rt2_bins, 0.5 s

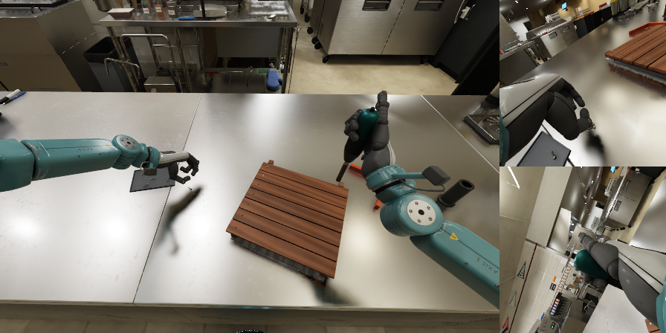R 512 -181 350, 49 78 40, 86 -51 -4, 0, tips 66 97 78, 20 30 82, 5 25 67. L 590 190 45, -15 -34 -93, -84 54 -6, 0, tips 18 -36 106, 18 -58 108, 6 -43 73. Base. Head 0 48. Camera 151 0 591, 67 0 -74, 0 -100 0

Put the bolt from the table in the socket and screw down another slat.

0 128 128 128 128 128 128 255 128 128 128 128 128 128 128 128 128 126 145 117 162 117 115 254 128 128 128 128 128 128 128 128 129 128 128 128 128 128
